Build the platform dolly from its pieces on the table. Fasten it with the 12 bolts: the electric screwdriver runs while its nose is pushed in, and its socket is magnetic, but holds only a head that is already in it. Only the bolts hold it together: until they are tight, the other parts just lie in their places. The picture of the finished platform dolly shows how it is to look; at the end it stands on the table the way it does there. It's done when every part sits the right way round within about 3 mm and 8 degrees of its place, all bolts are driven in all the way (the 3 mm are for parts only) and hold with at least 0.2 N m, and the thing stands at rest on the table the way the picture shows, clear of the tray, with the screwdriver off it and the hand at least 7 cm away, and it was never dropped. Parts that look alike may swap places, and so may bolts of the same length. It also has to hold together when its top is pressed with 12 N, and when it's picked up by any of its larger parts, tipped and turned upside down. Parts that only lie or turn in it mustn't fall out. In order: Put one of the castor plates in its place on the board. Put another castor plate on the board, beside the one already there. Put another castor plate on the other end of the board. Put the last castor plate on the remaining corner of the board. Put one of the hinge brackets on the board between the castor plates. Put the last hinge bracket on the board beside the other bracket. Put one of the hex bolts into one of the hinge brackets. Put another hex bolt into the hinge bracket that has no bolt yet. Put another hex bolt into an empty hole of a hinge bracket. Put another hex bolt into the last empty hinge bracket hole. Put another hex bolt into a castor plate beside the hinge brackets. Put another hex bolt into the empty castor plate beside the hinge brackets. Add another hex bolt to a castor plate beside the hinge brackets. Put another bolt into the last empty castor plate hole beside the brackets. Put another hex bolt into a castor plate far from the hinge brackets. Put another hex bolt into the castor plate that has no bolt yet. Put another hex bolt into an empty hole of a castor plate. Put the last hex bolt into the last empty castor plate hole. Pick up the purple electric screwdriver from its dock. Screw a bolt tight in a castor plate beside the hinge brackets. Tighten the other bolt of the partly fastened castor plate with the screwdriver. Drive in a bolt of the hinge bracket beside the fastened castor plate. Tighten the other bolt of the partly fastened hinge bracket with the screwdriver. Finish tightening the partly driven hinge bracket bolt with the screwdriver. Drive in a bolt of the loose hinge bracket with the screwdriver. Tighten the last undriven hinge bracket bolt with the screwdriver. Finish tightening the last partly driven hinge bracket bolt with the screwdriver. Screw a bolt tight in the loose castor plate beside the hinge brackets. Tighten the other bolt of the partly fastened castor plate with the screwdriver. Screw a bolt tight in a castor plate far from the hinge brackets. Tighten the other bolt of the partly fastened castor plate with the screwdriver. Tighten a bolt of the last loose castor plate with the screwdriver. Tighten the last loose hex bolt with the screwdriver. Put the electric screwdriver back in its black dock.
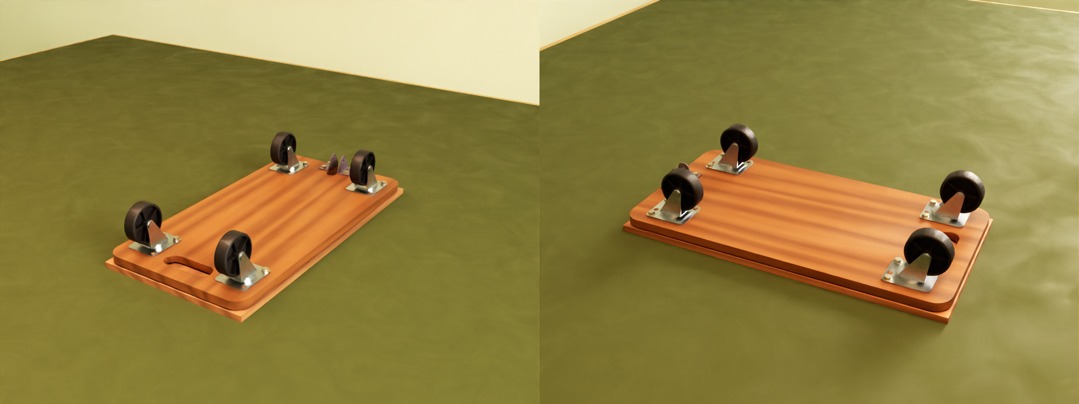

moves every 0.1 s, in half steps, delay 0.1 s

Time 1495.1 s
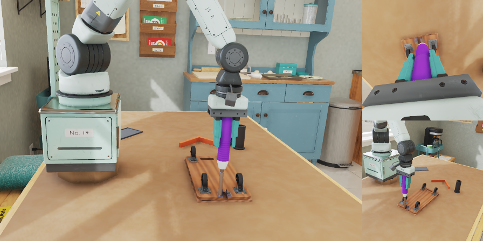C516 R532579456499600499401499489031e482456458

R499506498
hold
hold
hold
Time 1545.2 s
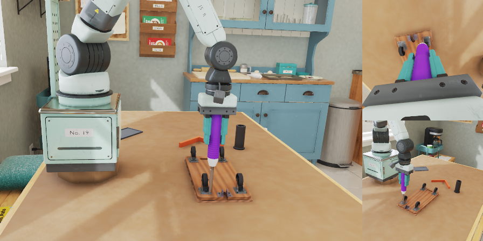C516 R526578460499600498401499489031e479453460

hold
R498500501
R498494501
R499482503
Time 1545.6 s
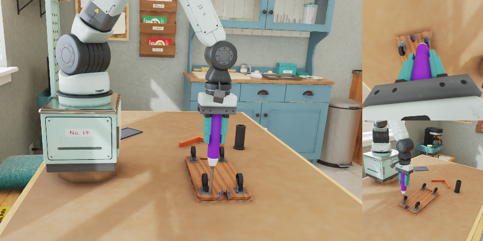C516 R526578460500600498401499489031e478453460

R500470504
R500468504
R499474503
R500484500
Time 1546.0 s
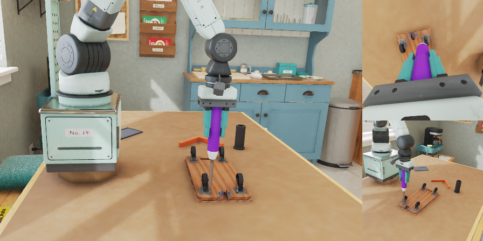C516 R526573461499600499401499489031e475450461

hold
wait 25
R500500500
R502506499
R504514498
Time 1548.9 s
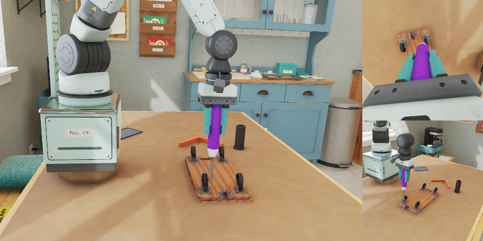C516 R526572461499600499401499489031e475450461

R505518497
R503516496
R499512498
R500508500
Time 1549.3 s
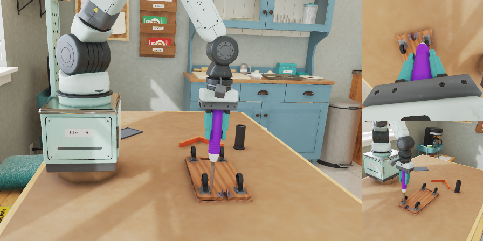C516 R526576460499600499401499489031e477452460

R501506502
R500504500
R500504500
hold
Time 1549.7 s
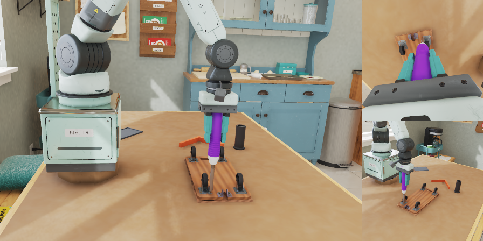C516 R526578460499600499401499489031e478453460

R503500501
R503502501
R504502503
hold
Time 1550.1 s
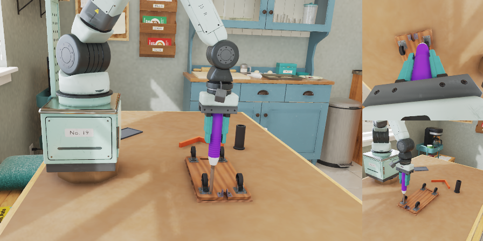C516 R527578460499600499401498489031e479453460

R504500503501500497500
R503498501
R500498500
R495496498
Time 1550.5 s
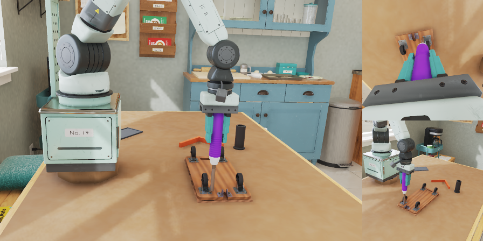C516 R527578461500600499401500489031e479453460

R495498498
R495500498
hold
R497498499
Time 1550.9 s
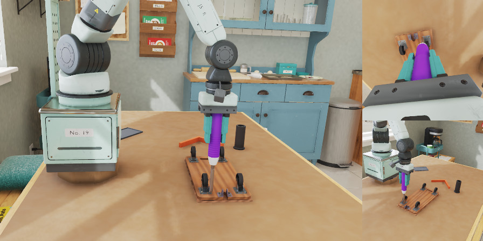C516 R526578460500600499401500489031e478453460

hold
hold
hold
hold
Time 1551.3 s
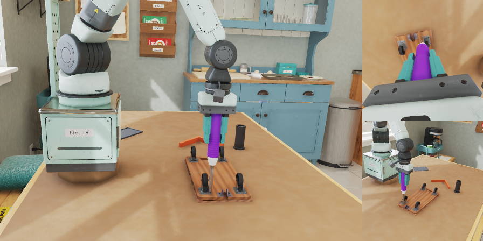C516 R526578460500600499401499489031e478453460

hold
R500502500
R500504500
R500506500
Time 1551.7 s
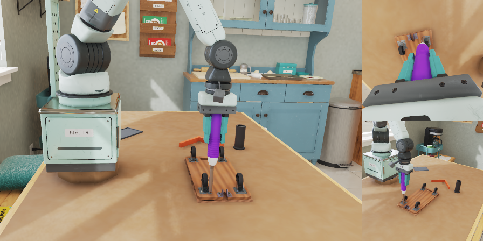C516 R526578460499600499401499489031e478453460

hold
R500506500
hold
hold
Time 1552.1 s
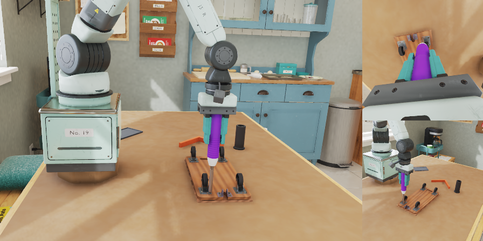C516 R526578460499600499401499489031e479453460

hold
hold
R500506500
hold
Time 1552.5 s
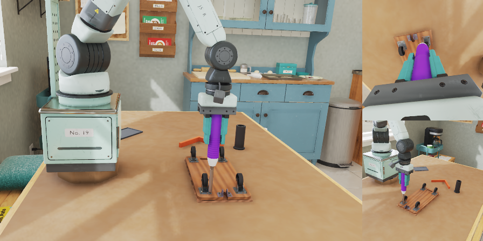C516 R526578460499600499401499489031e479453460

hold
hold
hold
hold
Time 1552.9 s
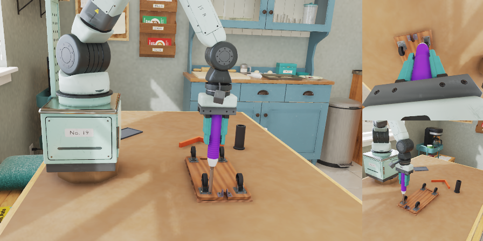C516 R526579460499600499401499489031e479453460

hold
hold
hold
hold
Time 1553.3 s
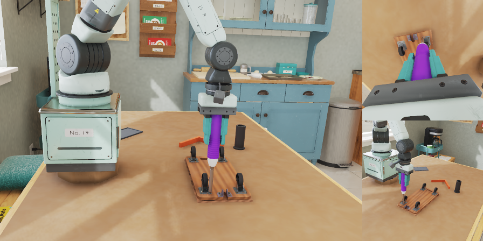C516 R526579460499600499401499489031e479453460

hold
hold
hold
hold
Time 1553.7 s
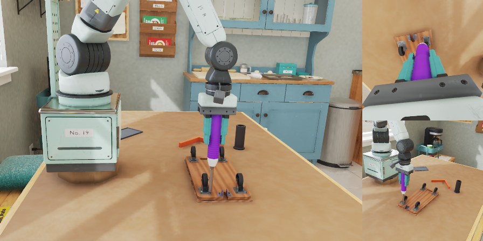C516 R526579460499600499401499489031e479453460

hold
R501504502
R501500502
R502498504
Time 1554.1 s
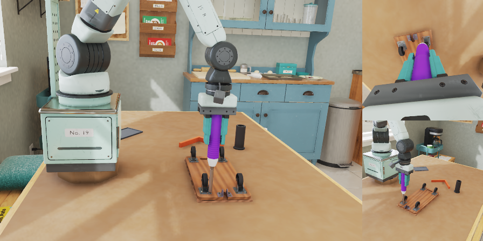C516 R526578460499600498401499489031e479453460

R504498503
hold
R502500504
hold
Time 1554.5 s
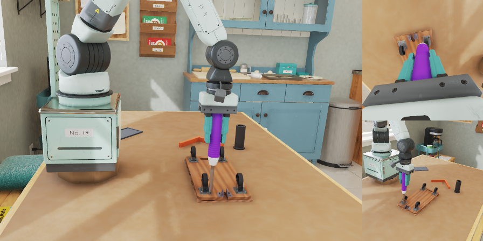C516 R526578461499600498401499489031e479453460

hold
R501498502
hold
R499500498
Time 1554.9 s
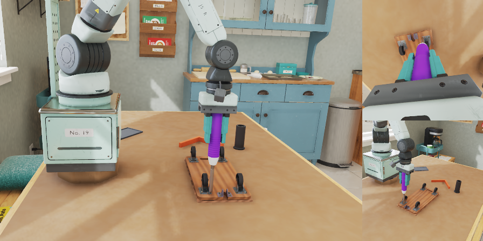C516 R526578461499600499401499489031e479453460

R496504497
hold
R499504498
R500504500
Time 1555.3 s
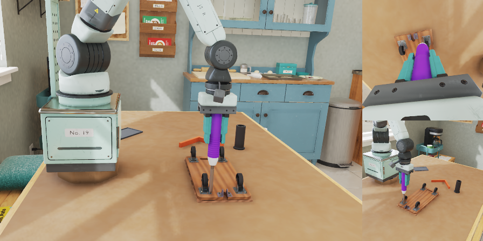C516 R526578461500600499401500489031e478453460

hold
hold
hold
hold
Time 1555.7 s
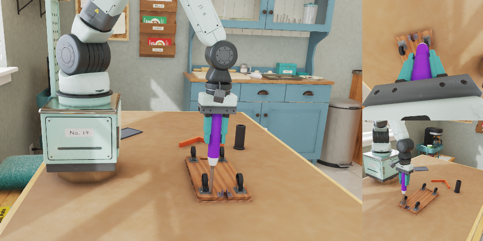C516 R526578460500600498401499489031e479453460

hold
R498504501
R498506501
hold
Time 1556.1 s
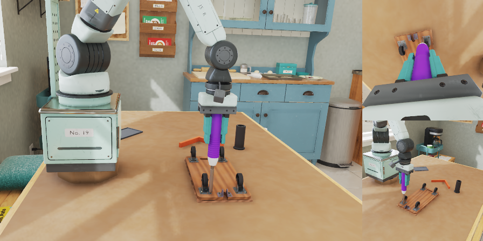C516 R526578460500600498401500489031e479453460

hold
hold
hold
hold
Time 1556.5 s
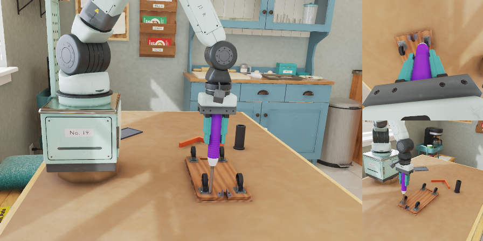C516 R526578460500600498401500489031e479453460

R500506500
hold
hold
hold
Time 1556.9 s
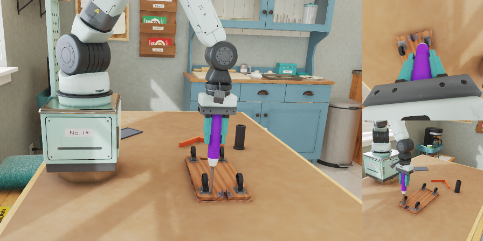C516 R526578460500600498401499489031e479453460

hold
hold
hold
hold
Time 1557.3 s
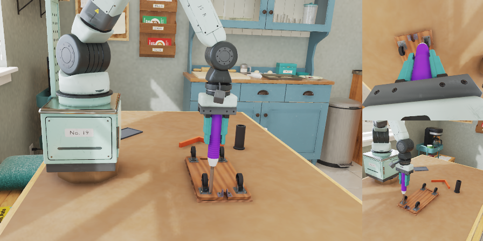C516 R526578460500600498401499489031e479453460

hold
hold
hold
hold
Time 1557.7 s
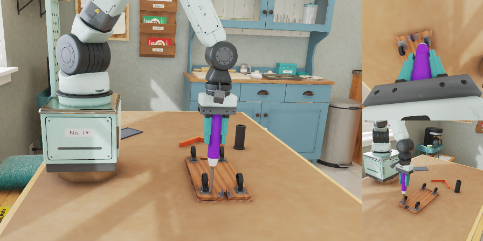C516 R526578460500600498401499489031e479453460

R499502503
R501496502
R499486503
R499476503
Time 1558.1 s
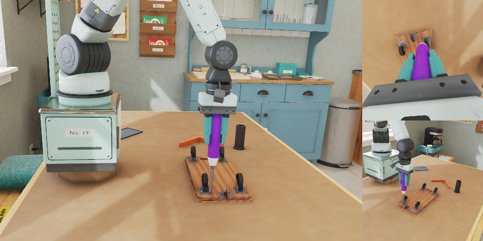C516 R526578461499600499401499489031e478453460

R501470502
R501472502
R500480500
R500490500
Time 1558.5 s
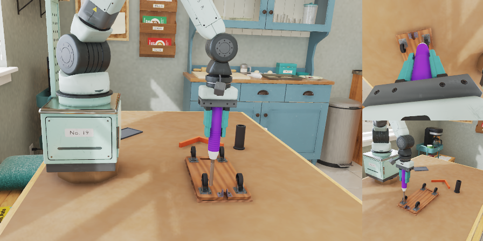C516 R526572461500600499401499489031e475450461

hold
hold
hold
hold
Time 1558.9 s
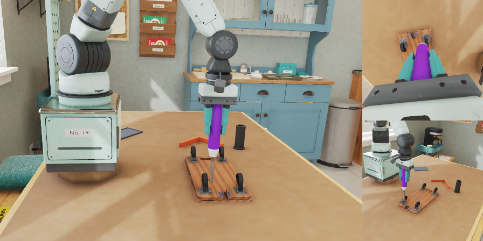C516 R526572461500600499401499489031e474450461

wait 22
R497502490505500497500
R490508474513500494500
R485512465518500491500
R486516471520500490500
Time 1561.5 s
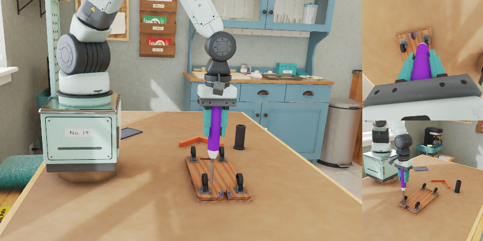C516 R524574457503600507401504489031e471452454

R490516478518500491500
R489516481519500493500
R490512485514500493500
R493508490509500496500
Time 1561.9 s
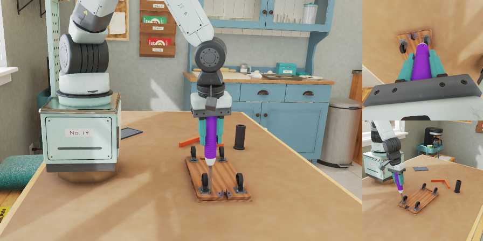C516 R522577453509598520401511490031e466456442

R498504496504500498500
R500504500
R502504499
hold
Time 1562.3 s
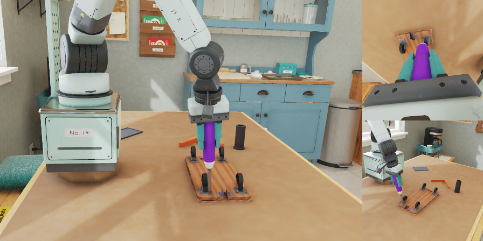C516 R522579452510597521401512490031e466457440

R502500499
hold
R500500500
R498500501
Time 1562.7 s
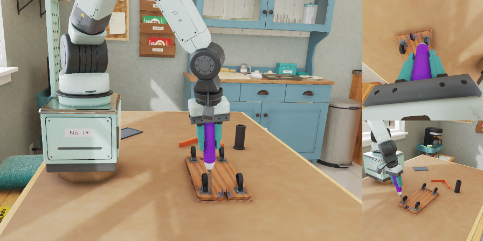C516 R522579452509597521401512490031e466458440

hold
R500500500
R500502500
R501506502
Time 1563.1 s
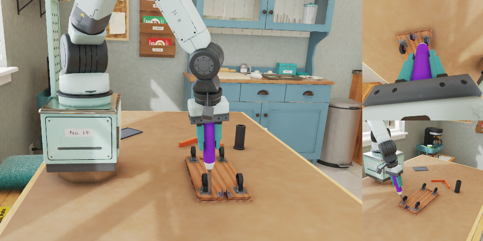C516 R522579452510597521401512490031e466458440

R501508502
R501510502
R501510502
hold
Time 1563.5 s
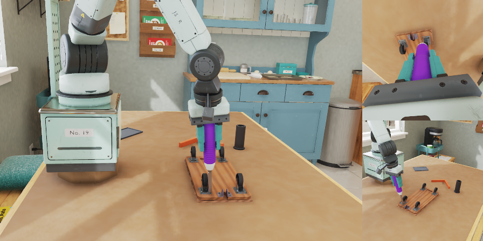C516 R522580452510597521401512490031e467458440

R499506503
hold
hold
hold
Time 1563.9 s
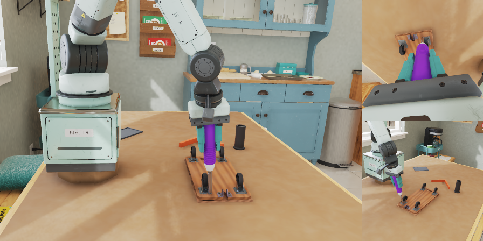C516 R522580452510597521401512490031e467458440

hold
R498504501
R498502501
R498498501
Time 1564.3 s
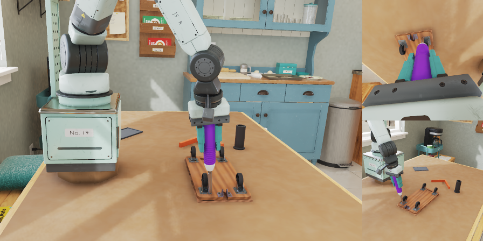C516 R522580452510597521401512490031e467458440

hold
R498500501
hold
hold
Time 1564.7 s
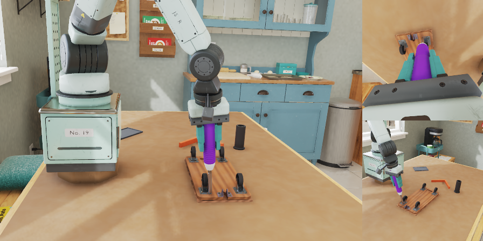C516 R522579452510597521401512491031e466458440

hold
hold
R501502502
R504500509495500504500
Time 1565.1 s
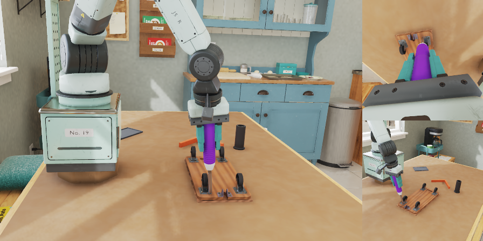C516 R522579452510597521401512491031e466458440

R509498518488500508500
R511498523484500508500
R509500524484500508500
R510500522484500508500
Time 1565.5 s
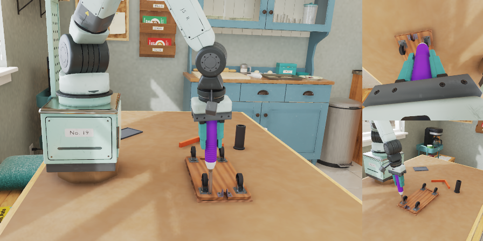C516 R524579456506599512401507490031e473454450

R510500522484500508500
R509500518486500507500
R506500513491500504500
R503500507496500502500
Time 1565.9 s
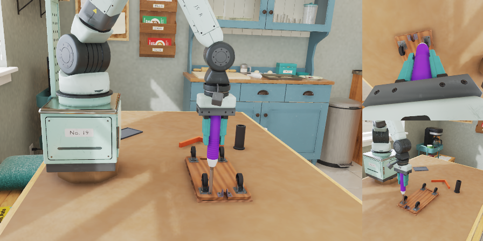C516 R526578460500600500401500489031e478453460

R501502502498500501500
hold
hold
R500500500
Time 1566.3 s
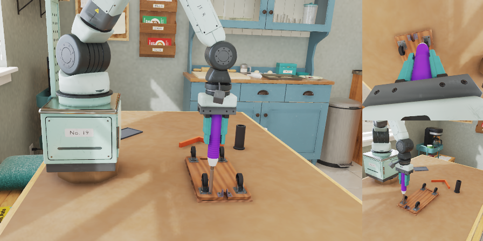C516 R526578460500600499401500489031e479453461

hold
R500502500
hold
R500504500
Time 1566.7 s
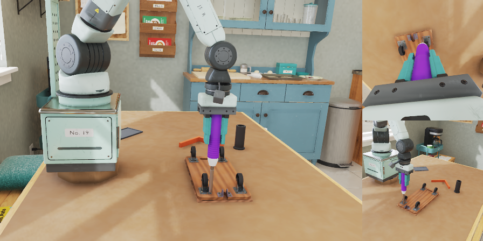C516 R526578460500600499401500489031e479453461

hold
R500504500
R499504498
hold
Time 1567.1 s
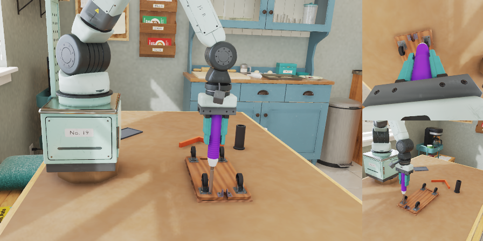C516 R526579460500600499401500489031e479453461

R500506500
hold
R500504500
hold
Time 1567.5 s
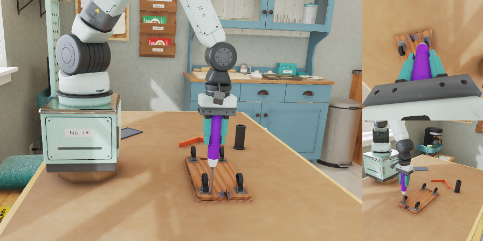C516 R526579460500600499401500489031e479453461

hold
hold
hold
R500506500
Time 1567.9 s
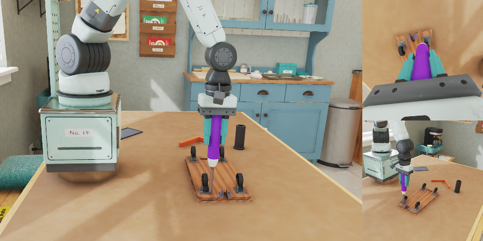C516 R526579460500600499401500489031e479453461

hold
hold
hold
hold
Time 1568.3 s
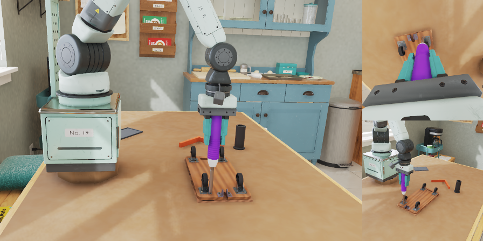C516 R526579460500600499401500489031e479453461

hold
hold
hold
hold
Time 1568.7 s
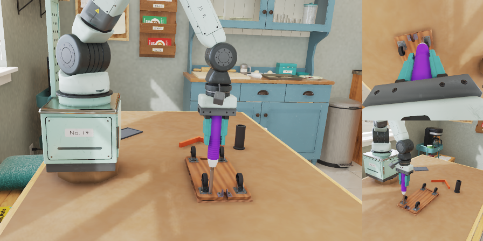C516 R526579460500600499401500489031e479454461

hold
hold
hold
R499506498
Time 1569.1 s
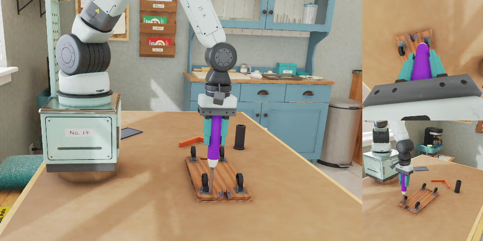C516 R526579460500600499401500489031e480454461

hold
hold
hold
hold
